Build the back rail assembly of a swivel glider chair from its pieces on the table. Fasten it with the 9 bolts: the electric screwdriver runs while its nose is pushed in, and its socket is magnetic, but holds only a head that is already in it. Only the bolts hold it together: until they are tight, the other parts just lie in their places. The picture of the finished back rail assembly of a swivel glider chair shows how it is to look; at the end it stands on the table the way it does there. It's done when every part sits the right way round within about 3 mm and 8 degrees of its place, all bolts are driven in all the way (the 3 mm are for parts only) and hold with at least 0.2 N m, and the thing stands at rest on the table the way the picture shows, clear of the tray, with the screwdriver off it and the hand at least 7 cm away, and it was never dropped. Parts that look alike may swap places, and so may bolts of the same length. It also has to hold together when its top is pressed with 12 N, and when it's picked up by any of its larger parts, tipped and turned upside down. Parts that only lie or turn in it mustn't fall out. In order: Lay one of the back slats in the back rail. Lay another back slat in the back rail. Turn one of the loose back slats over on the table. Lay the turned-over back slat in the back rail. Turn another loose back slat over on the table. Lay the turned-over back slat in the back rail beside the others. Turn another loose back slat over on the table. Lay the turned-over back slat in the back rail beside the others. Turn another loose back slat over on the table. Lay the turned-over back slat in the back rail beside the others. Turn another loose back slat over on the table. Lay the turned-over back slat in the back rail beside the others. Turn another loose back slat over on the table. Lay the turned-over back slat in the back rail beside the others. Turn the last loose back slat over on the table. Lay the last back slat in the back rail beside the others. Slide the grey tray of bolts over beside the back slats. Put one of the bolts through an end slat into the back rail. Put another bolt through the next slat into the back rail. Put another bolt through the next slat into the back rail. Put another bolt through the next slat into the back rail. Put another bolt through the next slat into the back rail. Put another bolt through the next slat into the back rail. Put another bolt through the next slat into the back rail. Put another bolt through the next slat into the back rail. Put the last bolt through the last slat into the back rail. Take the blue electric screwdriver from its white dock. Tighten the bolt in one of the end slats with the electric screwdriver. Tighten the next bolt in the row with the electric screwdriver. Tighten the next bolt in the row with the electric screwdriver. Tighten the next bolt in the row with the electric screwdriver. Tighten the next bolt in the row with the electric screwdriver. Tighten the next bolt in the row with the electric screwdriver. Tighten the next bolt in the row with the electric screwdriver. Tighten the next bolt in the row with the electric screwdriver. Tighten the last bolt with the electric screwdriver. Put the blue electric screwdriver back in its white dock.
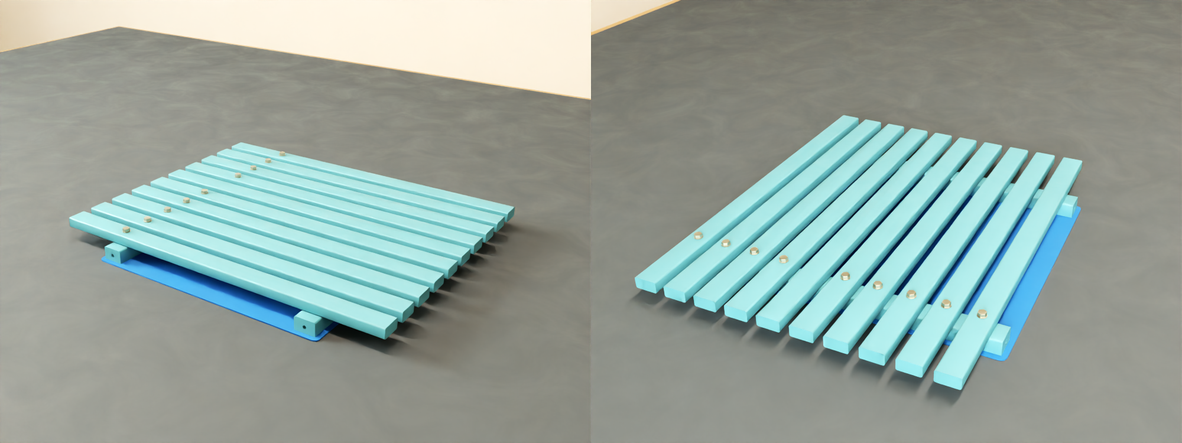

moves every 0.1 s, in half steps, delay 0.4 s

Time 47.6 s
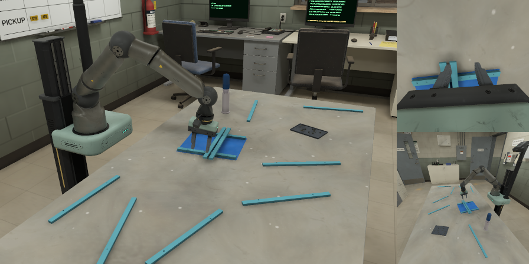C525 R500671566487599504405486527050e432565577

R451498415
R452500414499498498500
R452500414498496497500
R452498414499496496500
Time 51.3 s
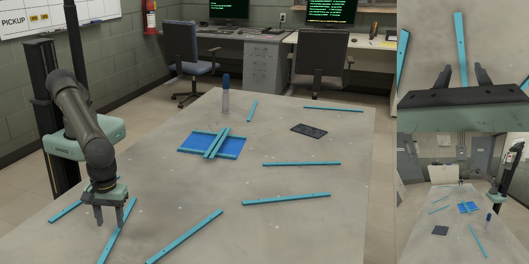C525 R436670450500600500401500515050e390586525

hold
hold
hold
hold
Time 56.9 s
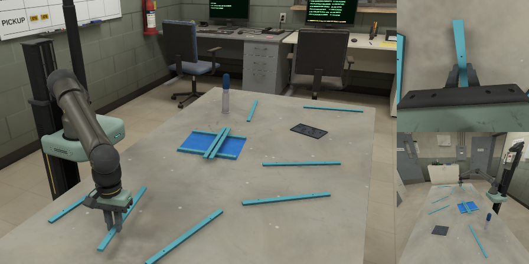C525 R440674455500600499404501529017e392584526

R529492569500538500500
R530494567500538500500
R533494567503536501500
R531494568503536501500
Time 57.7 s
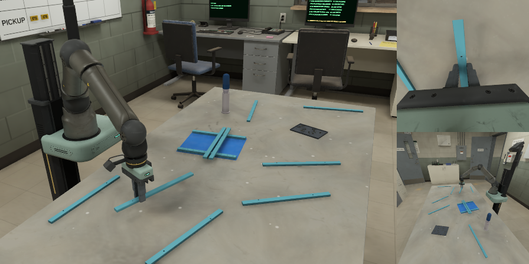C525 R454670486500600500436500577017e401565543

R532498570501536502500
R533498567503536501500
R531498568502536499500
R531500568500536500500
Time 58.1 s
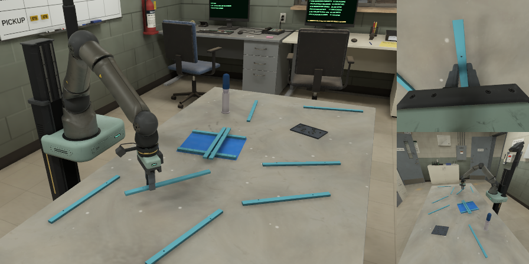C525 R460670501500600499460500592017e405559552

R532500570500536500500
R530500571500538500500
R529498569500538500500
R531500568500536500500
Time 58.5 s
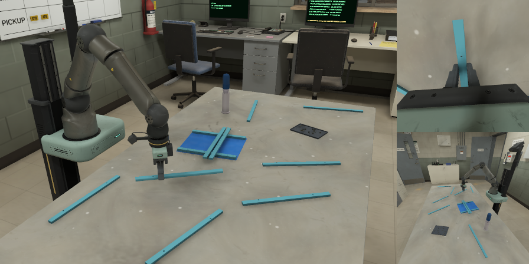C525 R467669517500600500488500599017e410556561

R531500566500536500500
R531500568500536500500
R531500568500536500500
R533500567502536499500
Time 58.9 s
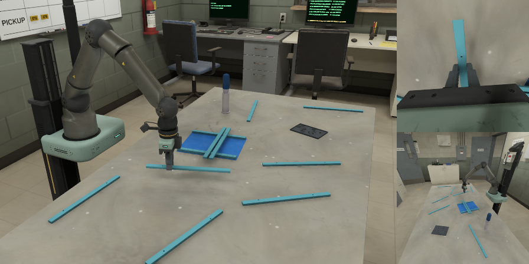C525 R474669533500600500517500599017e415553570

R533500567502536499500
R531500568500536500500
R531500568500536500500
R532500570500536500500
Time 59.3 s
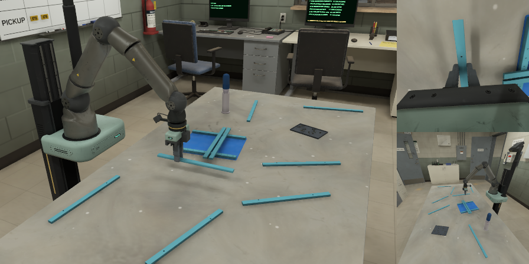C525 R481670548499600500544500590017e420552579

R531502568500536500500
R532500570500538500500
R531500568500538500500
R531502568500536500500
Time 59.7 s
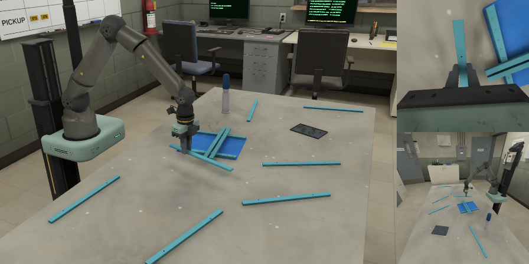C525 R488670563500600501568499574017e424552588

R531504568500536500500
R531504568502536499500
R531502568501536497500
R533504567499536498500
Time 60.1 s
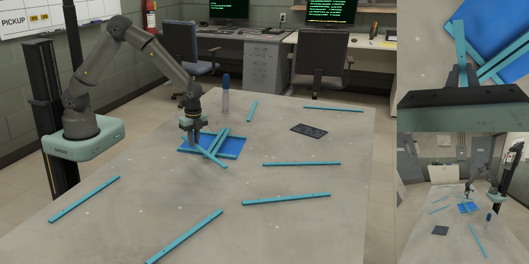C525 R495670579500600501586500551017e428554597

R531506568500536500500
R532504570500536500500
R531504568500536500500
R531504568500536500500
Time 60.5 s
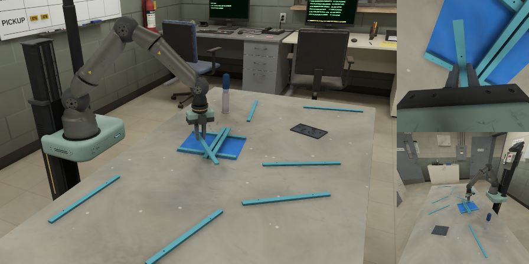C525 R502670594501600502597499525017e432556606

R528506561500534500500
R523504552500526500500
R516504535500518500500
R507502514
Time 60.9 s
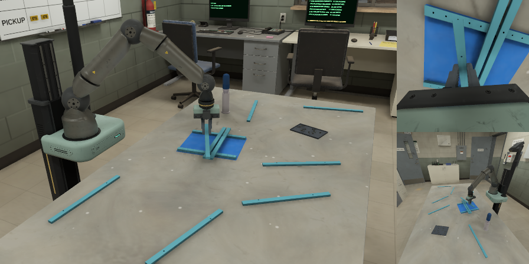C525 R510672610500600502600500496017e436560616

hold
R500498500
hold
hold
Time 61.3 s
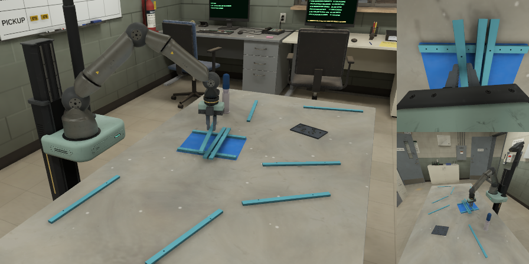C525 R515673621500600501597500475017e439564623

hold
R500500500500502500500
hold
hold
hold
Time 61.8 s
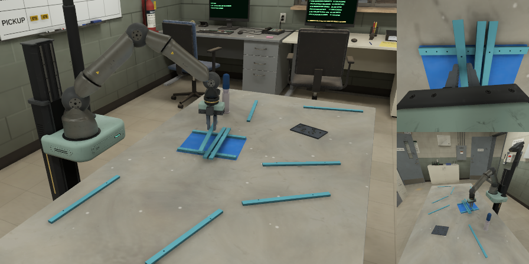C525 R515673622501600502597500475017e439564623

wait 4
R499506498
R499520498
R499528498
R499528498
R499522498
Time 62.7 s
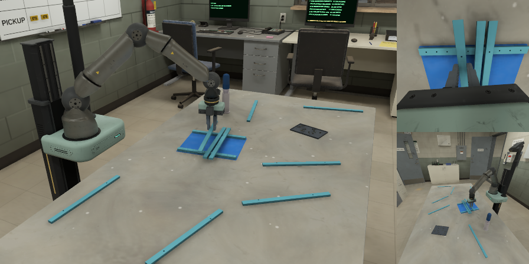C525 R515673622501600502597500474017e439564623

R500514500
R498508501
hold
hold
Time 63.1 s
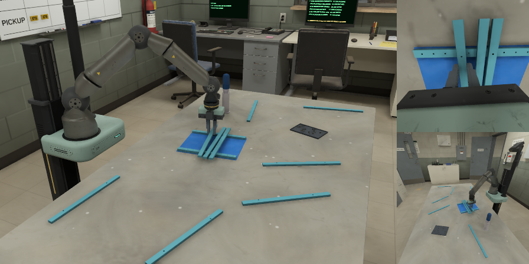C525 R515679621501600502597500474017e441567623

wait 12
R500504500
R501504502
hold
hold
hold
hold
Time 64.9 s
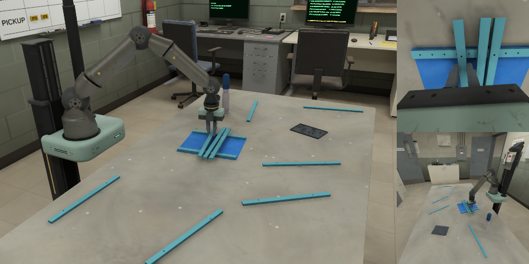C525 R515680621500600501597500474017e441568624

hold
hold
hold
hold
hold
hold
hold
hold
hold
hold
R503504501
hold
hold
R503504501
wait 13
R503506501
hold
R504506499
hold
hold
hold
hold
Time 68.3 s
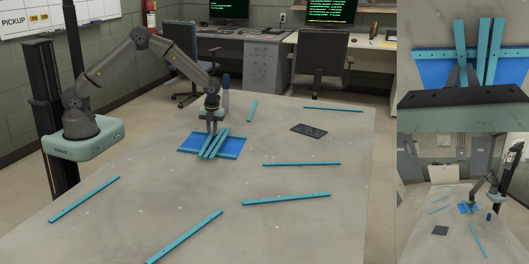C525 R515680621500600501597500474017e442568624

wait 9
R502506499499500498515
R502506499499500498508
R502506499500500500500
hold
R500498500
R500486500
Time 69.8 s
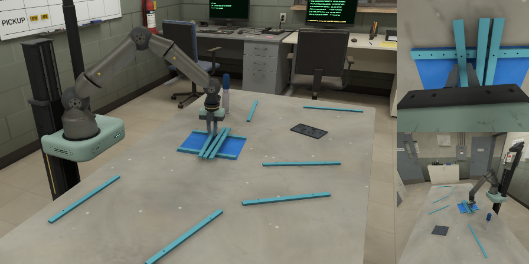C525 R515680621501600501597500474022e442568624

R500476500
R508478497498504489500
R518486495494508480540
R512494497494506484540
